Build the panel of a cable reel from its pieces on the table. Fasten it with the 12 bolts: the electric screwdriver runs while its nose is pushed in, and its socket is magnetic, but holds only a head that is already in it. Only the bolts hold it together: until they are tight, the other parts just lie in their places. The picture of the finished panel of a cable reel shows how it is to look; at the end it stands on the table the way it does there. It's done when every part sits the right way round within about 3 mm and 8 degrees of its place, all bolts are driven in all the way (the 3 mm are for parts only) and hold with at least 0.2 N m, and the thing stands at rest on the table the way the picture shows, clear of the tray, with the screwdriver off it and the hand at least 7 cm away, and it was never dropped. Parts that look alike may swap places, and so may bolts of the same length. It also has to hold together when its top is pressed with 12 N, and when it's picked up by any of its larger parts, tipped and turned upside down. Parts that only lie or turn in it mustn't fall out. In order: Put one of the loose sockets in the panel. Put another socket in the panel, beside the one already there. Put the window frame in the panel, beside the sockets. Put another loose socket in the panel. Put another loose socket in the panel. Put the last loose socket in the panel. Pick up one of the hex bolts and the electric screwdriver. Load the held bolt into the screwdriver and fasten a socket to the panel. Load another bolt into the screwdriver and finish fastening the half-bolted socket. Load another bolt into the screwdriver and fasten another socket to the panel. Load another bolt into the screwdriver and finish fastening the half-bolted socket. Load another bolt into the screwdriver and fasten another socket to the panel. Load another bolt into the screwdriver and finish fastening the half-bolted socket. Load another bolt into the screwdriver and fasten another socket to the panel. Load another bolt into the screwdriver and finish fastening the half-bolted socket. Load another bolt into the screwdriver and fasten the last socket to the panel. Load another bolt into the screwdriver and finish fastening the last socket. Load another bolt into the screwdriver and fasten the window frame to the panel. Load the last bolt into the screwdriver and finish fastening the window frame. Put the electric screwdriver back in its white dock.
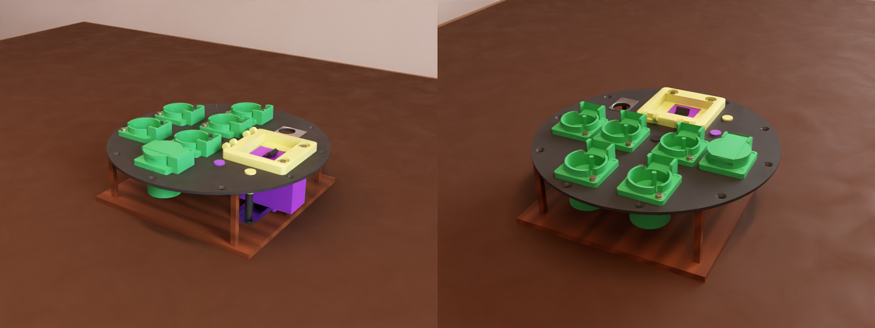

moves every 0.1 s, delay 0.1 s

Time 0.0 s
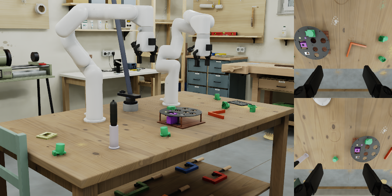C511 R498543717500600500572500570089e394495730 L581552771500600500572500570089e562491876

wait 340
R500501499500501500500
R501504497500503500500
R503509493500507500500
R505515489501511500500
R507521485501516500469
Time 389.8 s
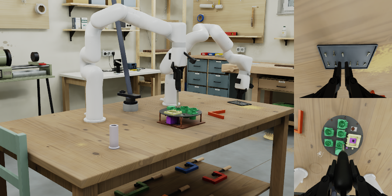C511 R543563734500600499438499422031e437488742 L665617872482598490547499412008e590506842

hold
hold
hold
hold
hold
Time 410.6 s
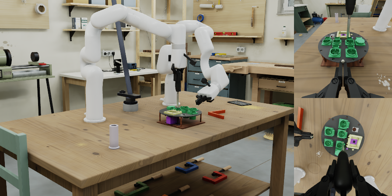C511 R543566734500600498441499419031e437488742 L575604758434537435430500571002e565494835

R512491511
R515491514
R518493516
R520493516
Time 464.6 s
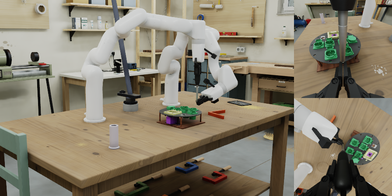C511 R573559756501600498464498407031e466501757 L576604757419537454451500587002e573499831

R499501500501496500500
hold
R500501500500499500500
hold
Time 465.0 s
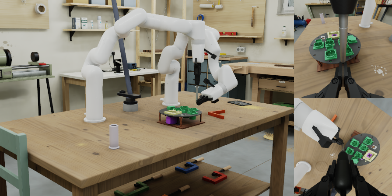C511 R573560756501600498467499405031e465500756 L576604757419537454451500587002e573499831

hold
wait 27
L500500500500500500514
L500500500500500500503
hold
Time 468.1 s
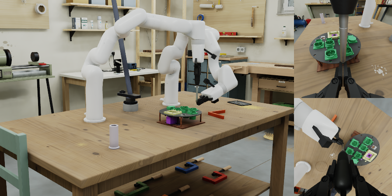C511 R573560756501600498468498405031e465500756 L576604757419537454451500587006e573499831

hold
hold
hold
hold
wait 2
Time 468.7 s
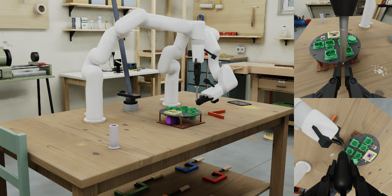C511 R573560756501600498468498405031e466500756 L576604757419537454451500587008e573499831

hold
R500498499 L501500501
R499497499 L504499502
R498496498 L507497503
R497495498 L509496505
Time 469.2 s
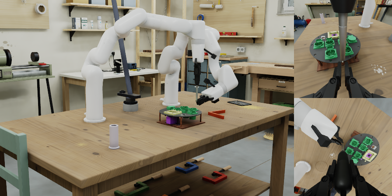C511 R572560755501600498468499405031e465500756 L577603758419537454451500587008e573499831

R495494497 L511495508501500499500
R492495495 L516494514502500496500
R488497492 L520493519503500494500
R483502490 L524494526505500492500
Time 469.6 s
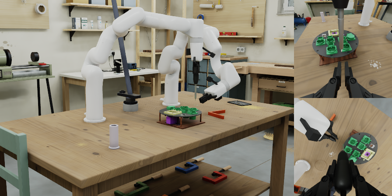C511 R570558754501600498468498405031e463498755 L583601762421541455451500587008e573498833

R480504489 L528494532506501490500
R477507488 L531495536507501488500
R477509488 L531497538508501487500
R480507489 L532498538508500486500
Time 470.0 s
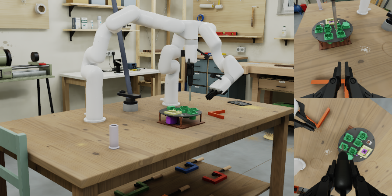C511 R561561749501600498468499405031e455493752 L595599776429557460451500587008e569494840

R484506490 L534499538508500486500
R489504494 L535500538508501486500
R493502496 L535501537508501487500
L535502539508500486500
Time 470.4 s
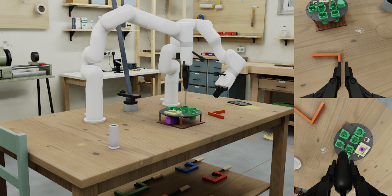C511 R555563745501600498468499405031e448491749 L610599793442575467451500587008e565491846

L534504539508500486500
L533505537508501486500
R500500500 L533507538508501486500
L533508539508500486500
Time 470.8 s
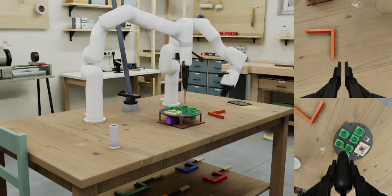C511 R554563745501600498468498405031e447490748 L625600809458588476451501587008e563490849

L533510540508500486500
L533511538508500486500
L533512538509500486500
L533512539509500486500
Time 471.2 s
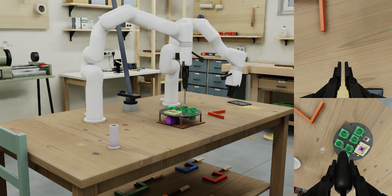C511 R554563745501600498468499405031e447490748 L638604824475596485451501587008e563490851

L534511538508501486500
L534512538508500486500
L533513536508500486500
L531514536507500487500
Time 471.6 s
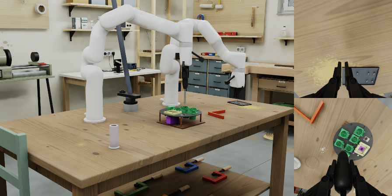C511 R554563745501600498468499405031e447490748 L654609842497600498452500588008e566491851

L529515535507501488500e516507492
L524514528506501489500
L519512522505500491500
L513509516503500493500
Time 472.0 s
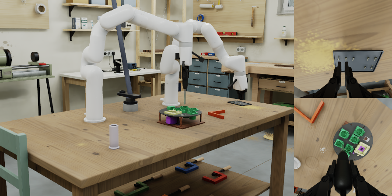C511 R554563745501600498468499405031e447490748 L666615856513599507452500588008e573494848

L508506510502500496500
L504503504
hold
hold
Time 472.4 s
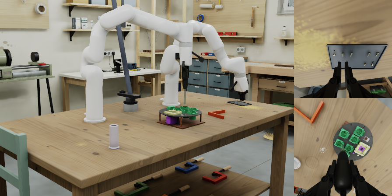C511 R554563745501600498468499405031e447490748 L669617860517598510452500588008e576495847

hold
hold
hold
hold
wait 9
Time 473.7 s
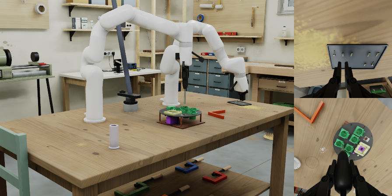C511 R554563745501600498468499405031e447490748 L669617860518598510452500588008e576495847

hold
hold
hold
hold
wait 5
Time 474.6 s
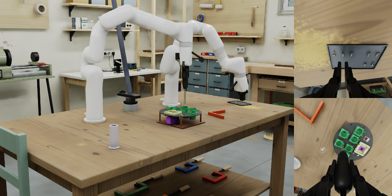C511 R554563745501600498468499405031e447490748 L669617860518598510452500588008e576495847

hold
hold
hold
hold
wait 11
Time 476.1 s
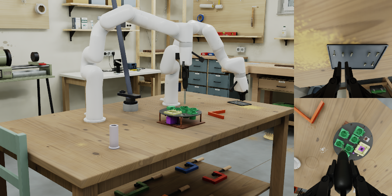C511 R554563745501600498468499405031e447490748 L669617860518598510452500588008e576495847

hold
hold
hold
hold
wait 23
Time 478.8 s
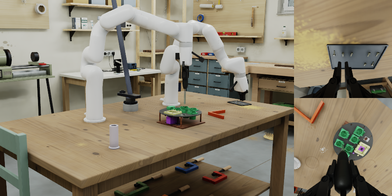C511 R554563745501600498468499405031e447490748 L669617860518598510452500588008e576495847

hold
hold
hold
hold
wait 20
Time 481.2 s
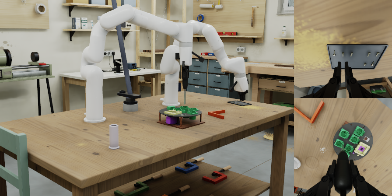C511 R554563745501600498468499405031e447490748 L669617860518598510452500588008e576495847

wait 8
R501501500 L500502500
R502505499 L500506500500501500500
R503508499 L499509499
R502508499 L499511499500501500500
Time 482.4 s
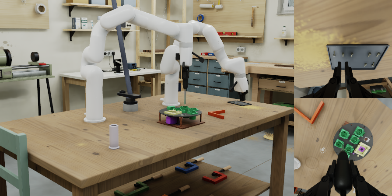C511 R554565745501600498468499405031e448490748 L669618860518598510453500588008e577496847

R502506499 L500511498
R501505499 L500510499500501500500
R500503500 L500507500
R500501500 L500503500
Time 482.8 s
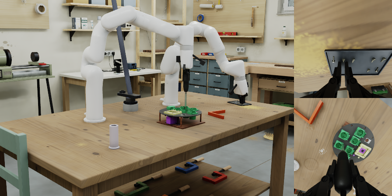C511 R555568744501600498468499405031e449491749 L668623859518598509454500589008e579498846

R500501500
hold
L500501500500500500495
hold
hold
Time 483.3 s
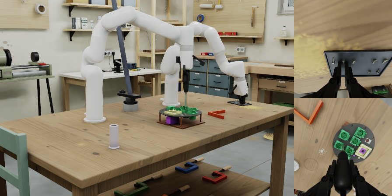C511 R555568744501600498468499405031e449491749 L669623859518598509454500589008e580498846

L500501500500500500494
L500498500
hold
L500501500
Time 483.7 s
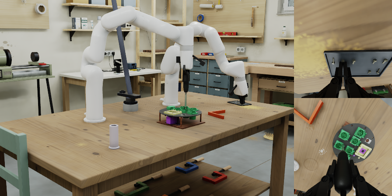C511 R555568744501600498468499405031e449491749 L668623859518598509454500589002e580498846

L500503500
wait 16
R500500500 L500500500
L500497500
R500501500 L498493498
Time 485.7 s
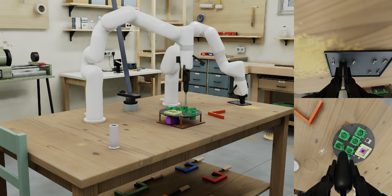C511 R555568744501600498468499405031e449491749 L669623859518598509454500589002e580498846

R500502500 L495490496499500501500
R500503500 L490489490498500504500
R500502500 L484490483497500507500
R500501500 L478490473495500509500
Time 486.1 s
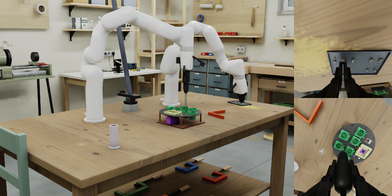C511 R555569744501600498468499405031e449491749 L666620858515598508454500589002e576496847

R500502500 L471493467494500511500
R500503500 L468495464494500512500
R500504500 L467496461493500513500
R500505501 L468496462493500514500
